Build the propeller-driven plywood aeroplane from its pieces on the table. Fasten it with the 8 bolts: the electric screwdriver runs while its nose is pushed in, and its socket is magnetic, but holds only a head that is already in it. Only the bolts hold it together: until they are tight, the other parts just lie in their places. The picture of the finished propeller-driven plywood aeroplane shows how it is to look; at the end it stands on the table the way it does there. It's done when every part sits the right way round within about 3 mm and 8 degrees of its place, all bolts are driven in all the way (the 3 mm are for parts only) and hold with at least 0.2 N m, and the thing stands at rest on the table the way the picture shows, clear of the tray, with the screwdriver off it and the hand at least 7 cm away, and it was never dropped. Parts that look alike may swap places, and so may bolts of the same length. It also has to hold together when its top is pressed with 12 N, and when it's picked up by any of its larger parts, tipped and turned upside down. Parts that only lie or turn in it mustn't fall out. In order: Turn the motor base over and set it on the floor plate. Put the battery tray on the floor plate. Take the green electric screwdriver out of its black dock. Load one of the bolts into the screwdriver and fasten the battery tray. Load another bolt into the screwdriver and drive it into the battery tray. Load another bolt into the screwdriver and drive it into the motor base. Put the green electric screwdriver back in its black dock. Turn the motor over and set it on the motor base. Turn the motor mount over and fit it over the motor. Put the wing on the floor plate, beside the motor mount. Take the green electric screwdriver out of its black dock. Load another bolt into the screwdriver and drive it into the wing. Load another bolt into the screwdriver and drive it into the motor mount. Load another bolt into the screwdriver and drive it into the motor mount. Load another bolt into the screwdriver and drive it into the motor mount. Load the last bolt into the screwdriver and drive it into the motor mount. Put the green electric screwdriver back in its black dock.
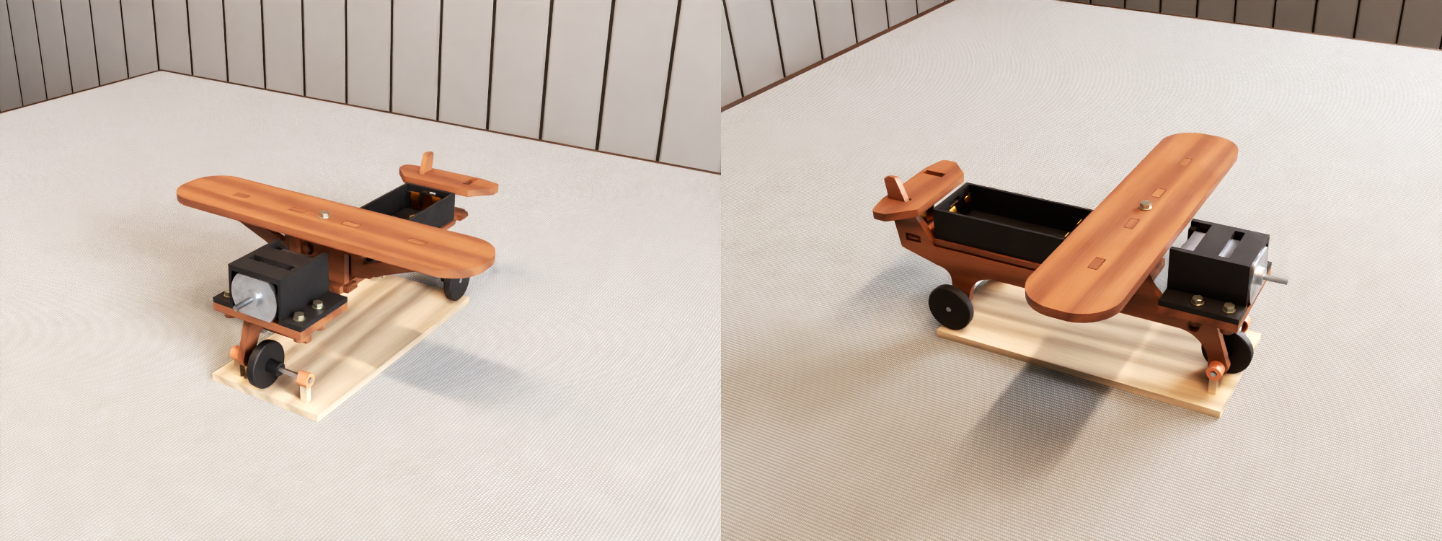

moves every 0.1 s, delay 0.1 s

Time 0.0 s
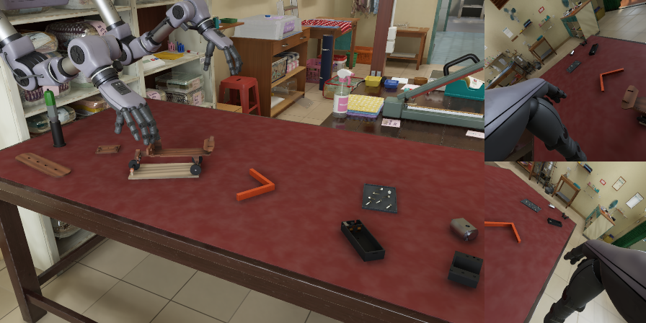C525 R433595492500600500589500454096t515488623i526605624m505606625r484606622l460602603e348568547 L480581611500600500411500545096t515512623i526395624m505394625r484394622l460398603e392571645

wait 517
Rm500497500
Rm500480498r501487501l501497502
Rm500453483r503461494l505476506
Rm500445459r505440468l511445493
Ri500499500m500463455r503451451l512442464
Rm500487469r501478454l506466452
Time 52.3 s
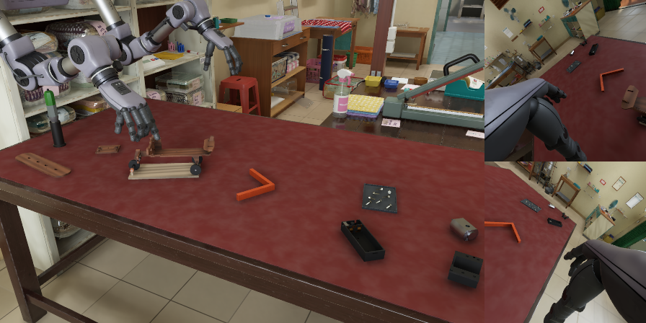C525 R433595492500600500589500454078t515488623i526605624m505557606r488562612l467571609e348568547 L480581611500600500411500545096t515512623i526395624m505394625r484394622l460398603e392571645

hold
Ri500501500r500500492l500500490
Rr500500498l500501497
hold
hold
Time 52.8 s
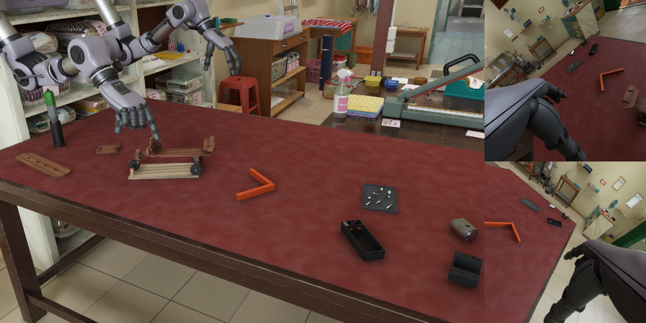C525 R433595492500600500589500454072t515488623i526605624m505544575r489540566l473538560e348568547 L480581611500600500411500545096t515512623i526395624m505394625r484394622l460398603e392571645

Rl500500499
hold
R499501501500499500500t500502501i500498501
R492504505500495500500t500505501i499495501
R482508509500489500500t500508501i499492501
R469514516500482500500t500510501i499491500
R461518520500477500500t500511501i499490500
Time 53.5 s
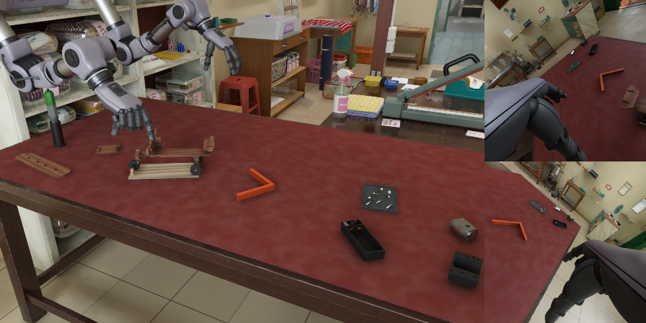C525 R428597494500600500593500464063t515493624i525598626m505544575r489540566l473538560e345569548 L480581611500600500411500545096t515512623i526395624m505394625r484394622l460398603e392571645

R457520524500474500500i499490495
R456521525501472500500i499490491
R455522525501472500500t500502496i500495493
R455523524501472500500t500505491i500496493
R454524525501471501500t500507490i500497494
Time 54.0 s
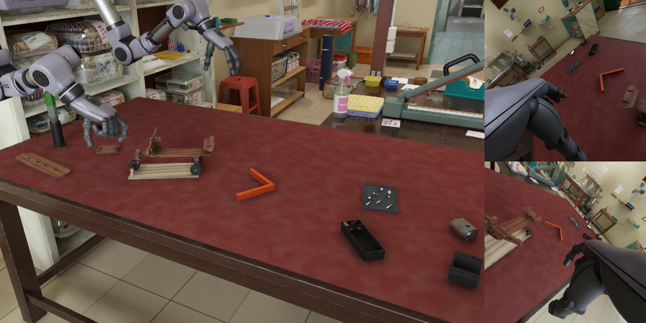C525 R403608508500600499599500515042t515507622i524582617m505544575r489540566l473538560e317577549 L480581611500600500411500545096t515512623i526395624m505394625r484394622l460398603e392571645

R454523526501471501500t500504493
R453522526501472500500t500504493
R454521525501472500500t500504500i500496499m500500499r500500499
R453522524501472500500t500509500i499491499m500500497r500500497l500500497
R454522523501472500500t500500498i500501500m500499500r500500501l500499500
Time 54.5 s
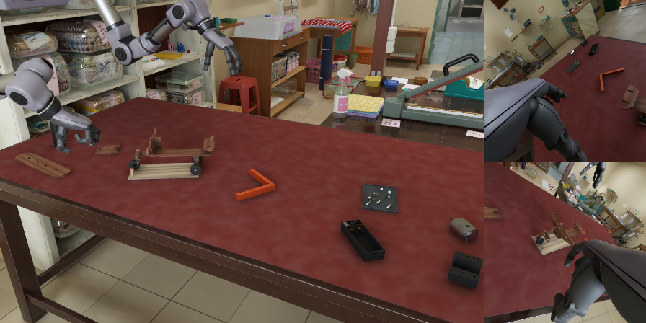C525 R380620521500600499579500561030t515515614i523575611m505544573r489540565l473538559e296577548 L480581611500600500411500545096t515512623i526395624m505394625r484394622l460398603e392571645

R454522524501472501500t500498497i500504501r500500501l500500501
R454523526500472501500m500500501
R456522525500473500500
R458520524501474500500
R466516518501479501500
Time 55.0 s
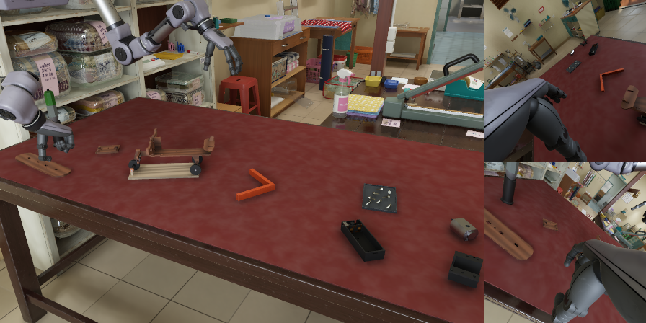C525 R359630532501600499546500589033t515513611i524579612m505544574r489540566l473538560e285574551 L480581611500600500411500545096t515512623i526395624m505394625r484394622l460398603e392571645

R476512513500485501500
R489506506500493501500
R496502502
hold
R500500500500500500500
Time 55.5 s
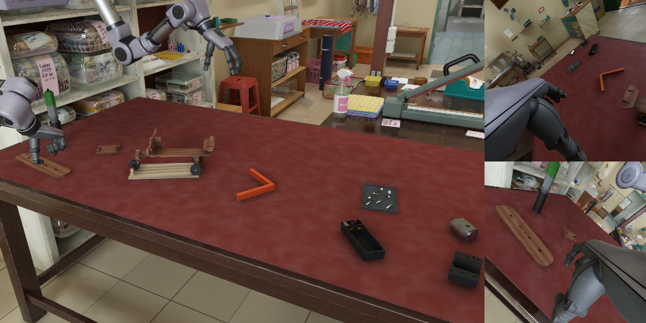C525 R351634536500600500530500595033t515513611i524579612m505544574r489540566l473538560e281573555 L480581611500600500411500545096t515512623i526395624m505394625r484394622l460398603e392571645

hold
hold
hold
R500502500 L500502500
R500507500e500508500 L500507500e500507500
R500512500e500513500 L500512500e500512500
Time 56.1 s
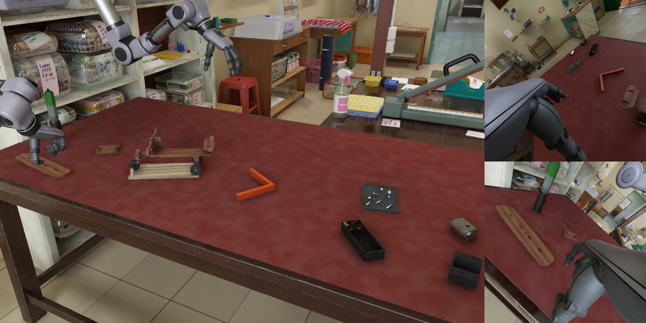C525 R350634536500600500530500596033t515513611i524579612m505544574r489540566l473538560e281573555 L480582611500600500411500545096t515512623i526395624m505394625r484394622l460398603e392571645

R500510500 L500510500
R500504500 L500503500
hold
hold
hold
hold
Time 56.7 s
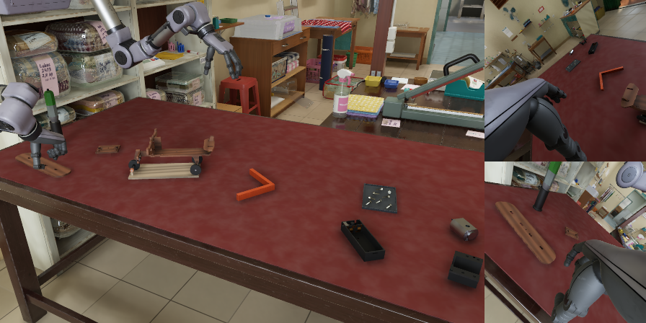C525 R351638536500600500530500596033t515513611i524579612m505544574r489540566l473538560e281576555 L480585611500600500411500545096t515512623i526395624m505394625r484394622l460398603e391574645

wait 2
B499504503
B496514508
B492527516
B488540524
B484550530
B481558535
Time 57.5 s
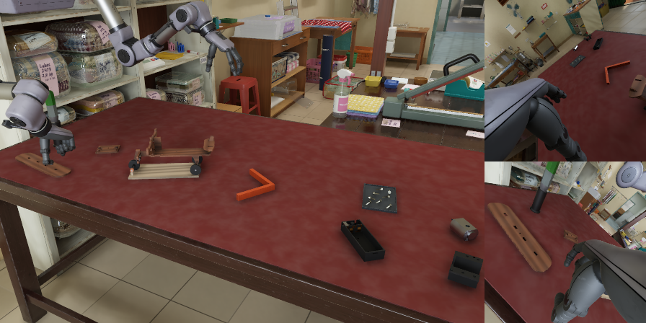C525 R356638550500600500525500597033t515513611i524579612m505544574r489540566l473538560e287576568 L482585630500600500409500541096t515512623i526395624m505394625r484394622l460398603e391574664

B480562538
B480564539
B480562538
B481558536
B483551532
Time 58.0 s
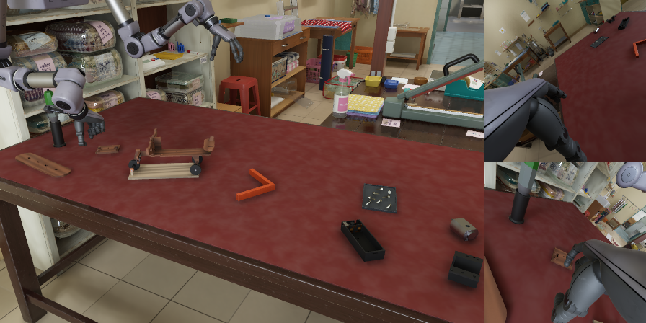C525 R367638584500600500513500599033t515513611i524579612m505544574r489540566l473538560e295576591 L481585680500600500404500529096t515512623i526395624m505394625r484394622l460398603e388574699

B486543527
B491531519
B495519511
hold
hold
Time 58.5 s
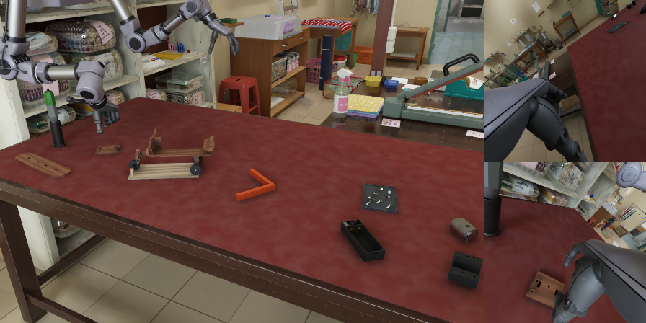C525 R371638609500600500504500600033t515513611i524579612m505544574r489540566l473538560e299576609 L477585714500600500402500521096t515512623i526395624m505394625r484394622l460398603e383574724

hold
hold
hold
hold
hold
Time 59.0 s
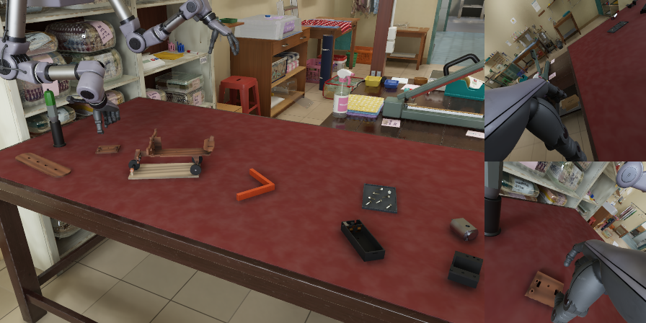C525 R371638609500600500504500600033t515513611i524579612m505544574r489540566l473538560e299576609 L477585713500600500402500521096t515512623i526395624m505394625r484394622l460398603e383574724

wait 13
R500501500t500499501i500501501
R500508500t500496506i500505506
R500517500t500496505i500504505
R500521500
R501520499t500499501
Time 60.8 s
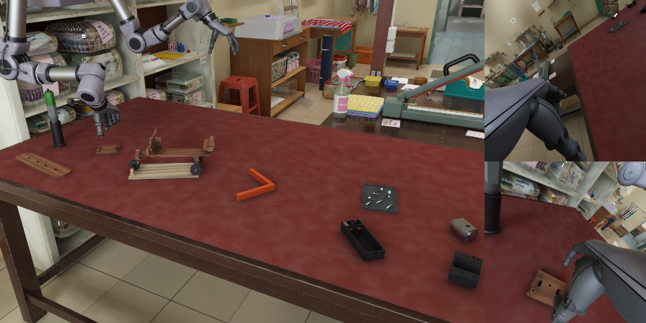C525 R371641609500600500504500600039t515510616i524584617m505544574r489540566l473538560e300577609 L477585713500600500402500521096t515512623i526395624m505394625r484394622l460398603e383574724

R501518499
R501517500
R500515500
R499514500
R499514500
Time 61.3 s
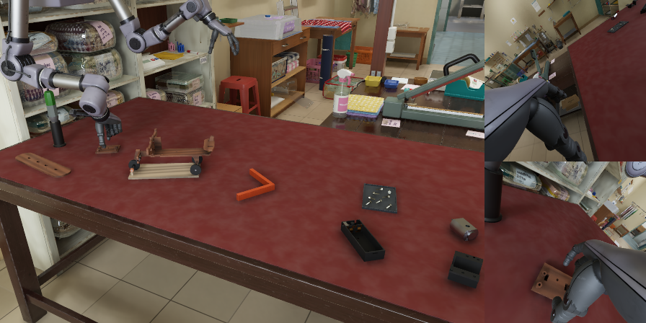C525 R371650608500600500504500600040t515509617i524584618m505544574r489540566l473538560e303577610 L477585713500600500402500521096t515512623i526395624m505394625r484394622l460398603e383574724

R500513500
R500508500
hold
hold
hold
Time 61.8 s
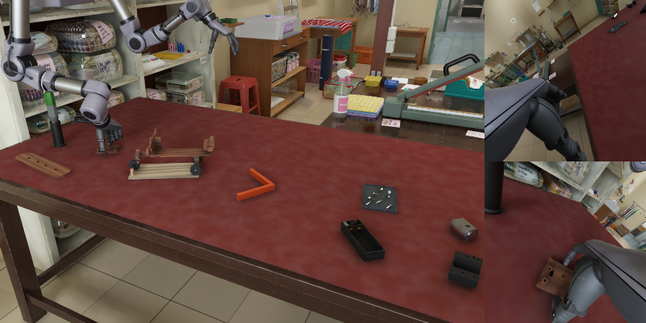C525 R371655608500600500504500600040t515509617i524584618m505544574r489540566l473538560e304578610 L477585713500600500402500521096t515512623i526395624m505394625r484394622l460398603e383574724

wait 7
R500502500
R500503500
R500503500
R500503500
R500504500
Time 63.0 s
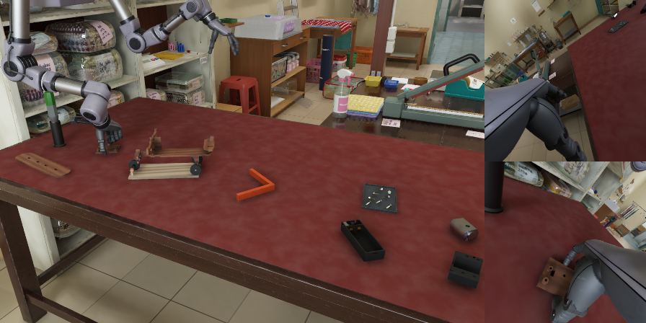C525 R371656608500600500504500600040t515509617i524584618m505544574r489540566l473538560e305578610 L477585713500600500402500521096t515512623i526395624m505394625r484394622l460398603e383574724

hold
hold
Ri500500501
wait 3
Ri500500501
Rt500503496i500496496
Rt500505493i500495493
Rt500505493i500495493
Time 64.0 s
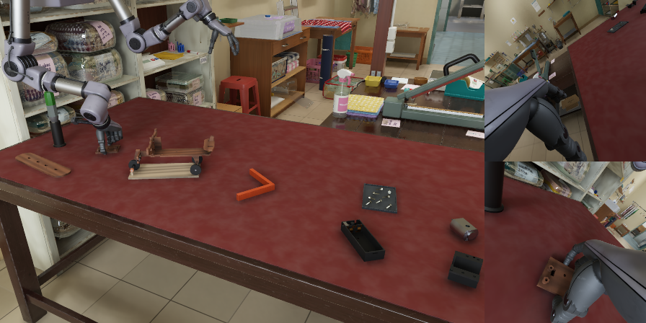C525 R371657608500600500504500600037t515511614i524581615m505544574r489540566l473538560e305578610 L477585713500600500402500521096t515512623i526395624m505394625r484394622l460398603e383574724

Rt500502501i500498501
R500501500t500504503i499495502m500500498r500500498l500500498
R500503500t500503503i500496502m500500497r500500497
Rt500504499i499494498m500500497l500500497
Rm500500498r500501498
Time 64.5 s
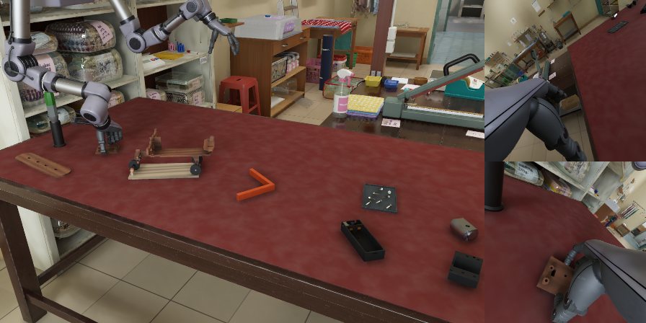C525 R371657608500600500504500600033t515514612i524580614m505544571r489540563l473538557e305578610 L477585713500600500402500521096t515512623i526395624m505394625r484394622l460398603e383574724

hold
Ri500495499m500500499
Rt501505500
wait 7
R499501500
R499500500
hold
hold
R500500500
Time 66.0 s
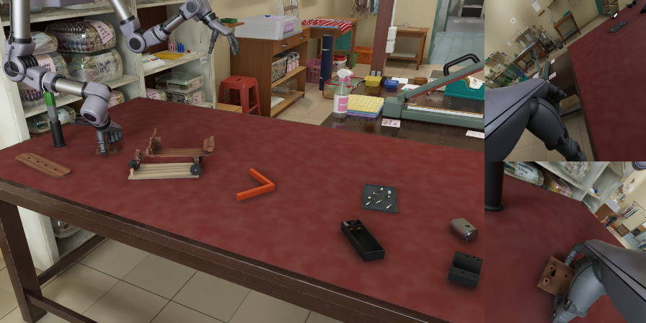C525 R371657608500600500504500600033t515514611i524579613m505544570r489541562l473538556e305578610 L477585713500600500402500521096t515512623i526395624m505394625r484394622l460398603e383574724

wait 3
R500500500
hold
hold
Ri500495499r500500499l500501499
Rt501506500i500494498m500500499
Rt501507500i500493498m500500498r500500499
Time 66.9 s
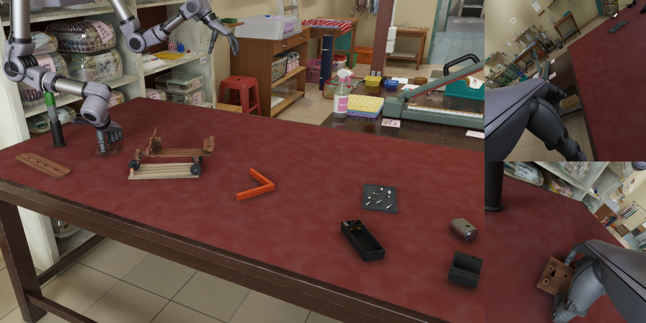C525 R371657608500600500504500600033t515514611i524579613m505544570r489541562l473538556e305578610 L477585713500600500402500521096t515512623i526395624m505394625r484394622l460398603e383574724

Rt501508499i500492498r500500499l500500499
R500502500t501509499r500500498
R500503500i500491498m500500499l500500499
R500504501t501510499i499490498m500500498l500501499
Rt501511498i499489497r500501499l500501499
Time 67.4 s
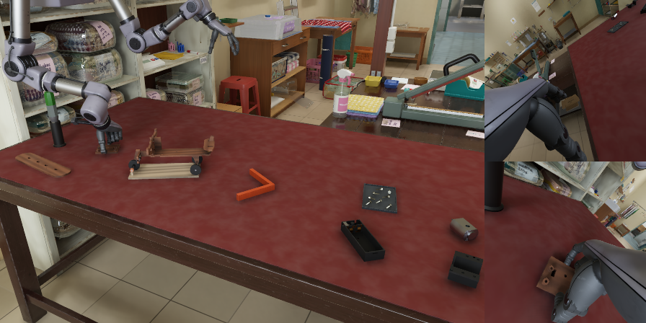C525 R371657608500600499504501600032t515514611i524578612m505544567r488541559l473539554e305578610 L477585713500600500402500521096t515512623i526395624m505394625r484394622l460398603e383574724

Rr500501499l500501499
R499504500t501512499m500501499r500501499l500500499
Rt501513499i499488497m500501499r500500499l500500499
Rm500501499r500500499l500500499
Rt501514498i499487496m500500499r500500499
Rt502515498i499486496m500500498r500501499l500501499
Rr500501499
Rl500500499
R500503501r500500499l500500499
hold
R500502501
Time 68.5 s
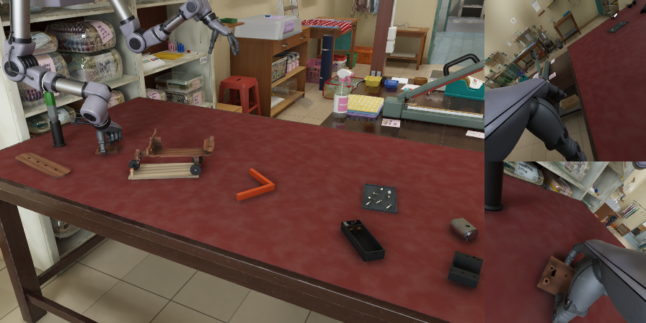C525 R371657608500600499505501600033t515514611i524578612m505545563r488543556l472540551e305578610 L477585713500600500402500521096t515512623i526395624m505394625r484394622l460398603e383574724

R500502500
R500501500
hold
R500499500
R500497500
R500492500
R500485500t502516497
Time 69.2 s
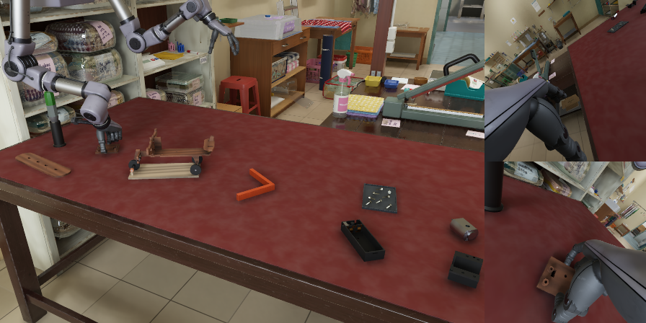C525 R371657608500600500504500600032t515514612i524577612m505545563r488543556l472540551e305578610 L477585713500600500402500521096t515512623i526395624m505394625r484394622l460398603e383574724

R499483500
hold
R500497500
hold
R501500500
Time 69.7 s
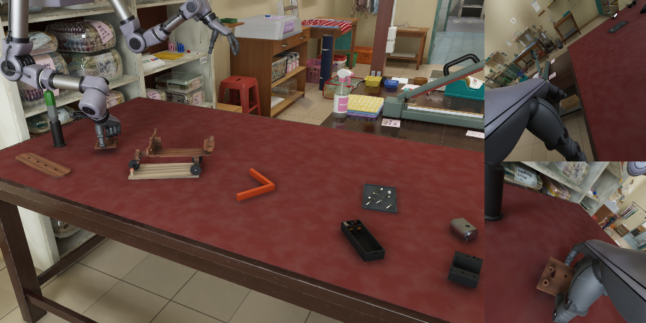C525 R371651608500600500504500600032t514514612i524577611m505545563r488543556l472540551e303577610 L477585713500600500402500521096t515512623i526395624m505394625r484394622l460398603e383574724

hold
Ri499487497
hold
Rt503516496
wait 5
Lr501516501l501505502
Lr504544492l506528506
Lr505561465l512556490
Lr503545448l511556461
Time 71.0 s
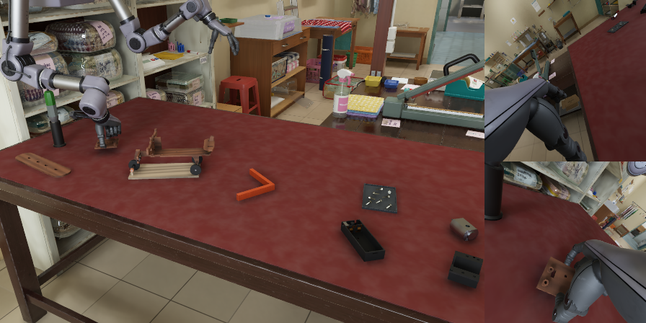C525 R371651608500600500504500600032t514514612i524577612m505545563r488543556l472540551e303577610 L477585713500600500402500521096t515512623i526395624m505394625r486415622l463409607e383574724

Rt504516496 Lr501519459l505530454
Ll501505472
Lr500501494l500500491
Lr500499496l500500496
Lr500499497
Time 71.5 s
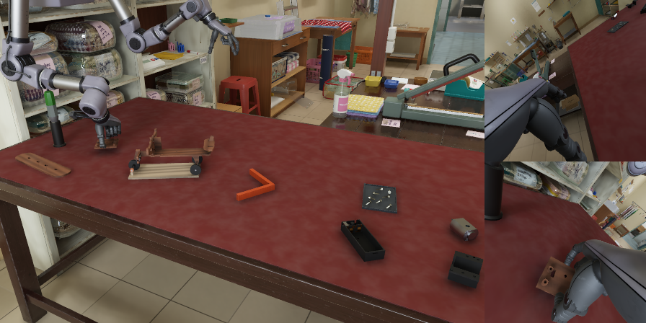C525 R371651608500600500504500600032t515514612i524577612m505545563r488543556l472540551e303577610 L477585713500600500402500521096t515512623i526395624m505394625r489461568l473463563e383574724

Rt502516496
Ll500500499
hold
Rt503516496
R501499501501500501500 L499500499499499501500t500498501i500502501m500502500
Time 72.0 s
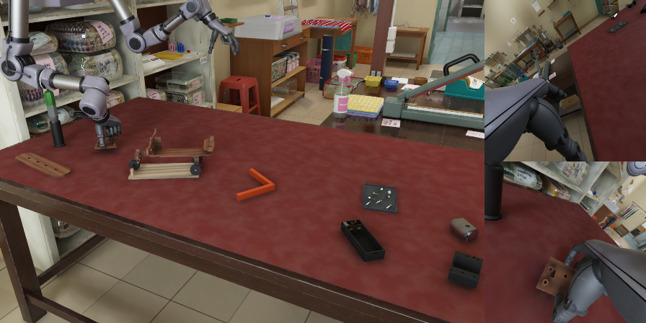C525 R371651608500600500504500600032t515514612i524577612m505545563r488543556l472540551e303577610 L477585713500600500402500521096t515512623i526395624m505394625r489460566l473462560e383574724

R507495505503502502500 L496502496495497503500t500496501
R516490509507504505500 L492505491490495506500t500486503i500507502m500507501r500500498l500500498
R526483515511507508500 L487508486483491509500t500499500i500501500m500501500r500501500l500501500
R534477519515509511500 L484511481478488512500r500500501l500500501
R539475523517511512500 L481513479475487514500r500500501l500500501
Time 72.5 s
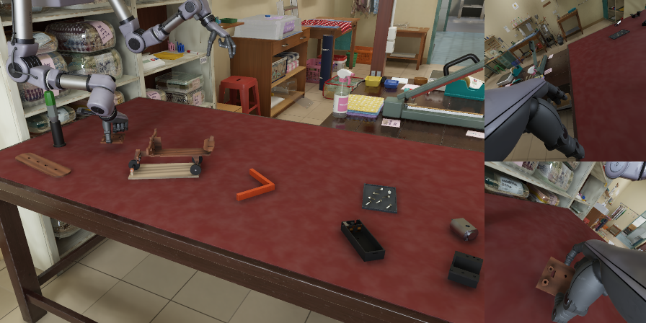C525 R378646613492599511512490599032t515514612i524577612m505545563r488543556l472540551e309579609 L473587708491598482401493512092t515505625i525399626m505398626r489460565l473463559e382575726

R540475524518511513500 L479513478474487515500
R541474524518511513500 L478513479473487516500
R540474523518511513500 L478514479474486515500t500501500
R540475524518511513500 L477515478473486515500
R538477524517511513500 L477515477473486515500
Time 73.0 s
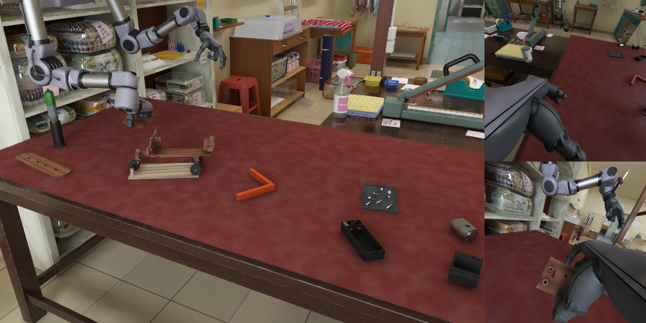C525 R400631628474585547538464585032t515514612i524577612m505545563r488543556l472540551e332581606 L461594694477572434406467496096t515510624i526397625m505396625r489460566l473463560e370577735

R539476525518512512500i499487498 L477515477473486515500
R538477525518512512500 L478515477474486515500
R538477526518511512500i499487497 L477516477474486515500
R539477527517511512500 L477516477474486515500
R540476527517512512500 L477516476474486515500
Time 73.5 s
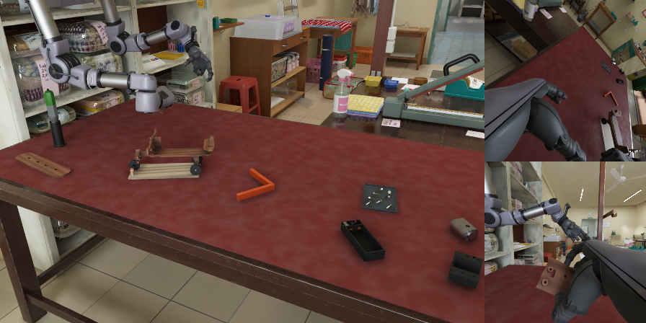C525 R420618643470559575562452562032t515514612i524578612m505545563r488543556l472540551e347578608 L449600681484529405419441496096t515510624i526397625m505396625r489460566l473463560e354579737

R539475526517512513500 L476516475474486515500
R536477524517511512500 L476516475475487514500
R532480522515510511500 L478514477477488513500
R525485517512508509500 L483511483482490510500
R517490512508506506500 L489508489488493507500
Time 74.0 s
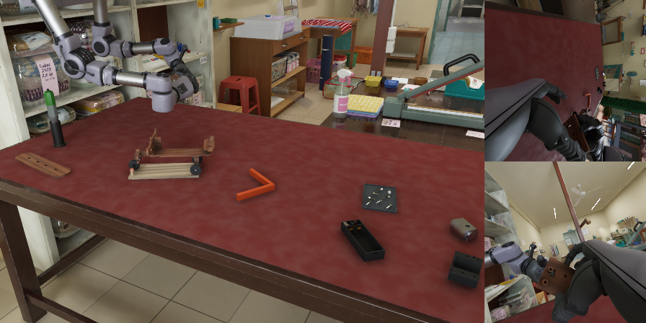C525 R436607655474532591579453539032t515514612i524577612m505545563r488543556l472540551e356576612 L440605669502488401434425507096t515510624i526397625m505396625r489460566l473463560e341580731

R508496507504504503500 L494504494493497504500
L498501498498499501500
L500500500
hold
hold
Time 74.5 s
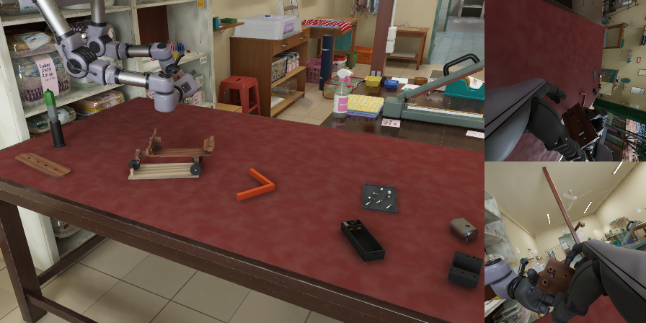C525 R439605657477526594583454533032t515514612i524577612m505545563r488543556l472540551e357575613 L438607667508480402437423510096t515510624i526397625m505396625r489460566l473463560e337579728

hold
R500500500t503516495
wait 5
L500500499
L501498492499500501500
L502497485
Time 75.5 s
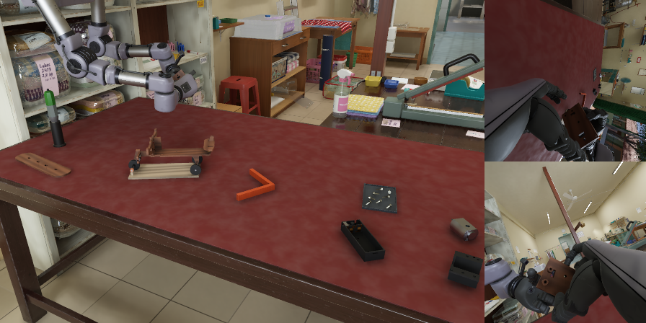C525 R439605657477526594583454533032t515514612i524578612m505545563r488543556l472540551e357575613 L438607667508480402437423510096t515510624i526397625m505396625r489460566l473463560e337579728

L503496481498500501500
L502497482
L501498487
L500498492
L500499496
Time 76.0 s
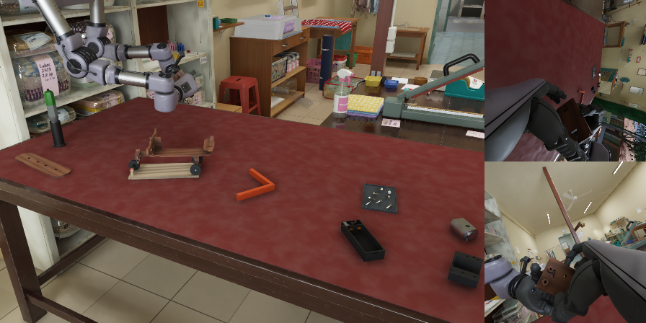C525 R439605657477526594583454533032t515514612i524578612m505545563r488543556l472540551e357575613 L439605660508478403438423512096t515510624i526397625m505396625r489460566l473463560e338580719

hold
hold
Lt500496501i500503501m500502500
Lt500493501i499507501m500505500
Lt500490500i499510500m500508500
Lt500490500i499510500m500510500
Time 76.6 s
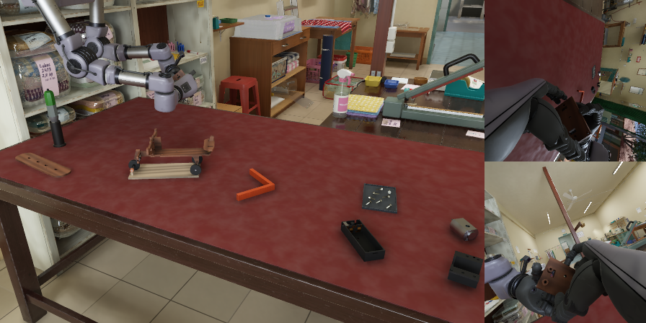C525 R439605657477526594583454533032t515514612i524578612m505545563r488543556l472540551e357575613 L439605658508479403438423512088t515504625i525403626m505400625r489460566l473463560e338580718

Lt500495500i500503500m500511500
Lt500502500i500497500m500505500
Lt500490501i500504501m500503500r500500499l500500499
Lt501478501i499510501m500507500r500500497l500500497
Lt501471499i499514500m500511499
Lm500512499r500500497l500500497
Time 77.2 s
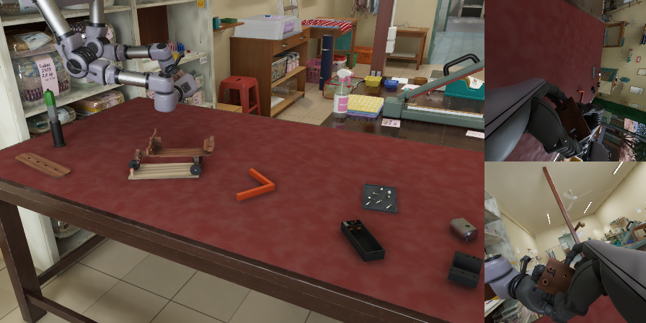C525 R439605657478526594583454533032t515514612i524578612m505545563r488543556l472540551e357575613 L439605658508479403438423512077t515499625i525407626m505406625r489460564l473463558e338580718

Ri499487497 Lr500500497
Lr500500497l500500498
Lr500500497l500500498
Lr500499497l500499498
Lr500499497l500499498
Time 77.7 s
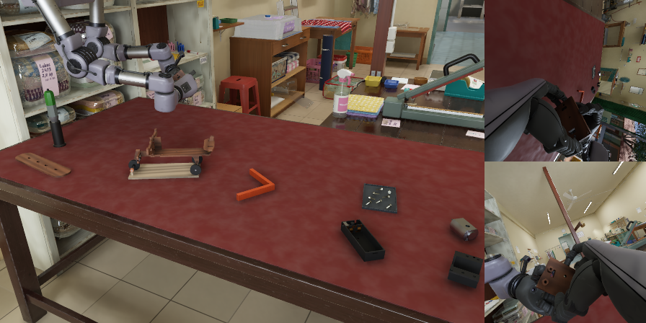C525 R439605657477526594583454533032t515514612i524578613m505545563r488543556l472540551e357575613 L439605658508479403438423512077t515498625i525407625m505406625r489460559l473462554e338580718

Ll500499498
Lr500499498
Ll500499499
Lr500499499l500499499
Lt502474499r500499500l500499499
Lr500499500l500499499
Rt503514496i499488497
Rt501506499i499495499
Rt500500501i500500501
Rt500499501i500501501
Rt500499502i500501502
Rt500499502i500501502
Rt500498503i500502504
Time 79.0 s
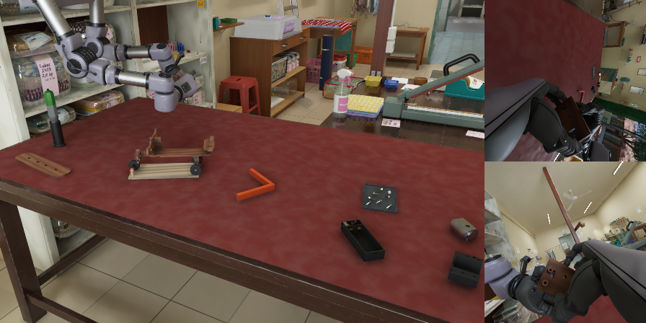C525 R439605657477526594583454533035t515513613i524580615m505545563r488543556l472540551e357575613 L439605659508479403438422512077t515498625i525407625m505406625r488457556l472460551e338580718

Rt500497504
R500500499
R502498493t500499503
R505495484t500500501m500500501 Li499514501
R506493478t500500499i500501500m500499505r500498505l500499504
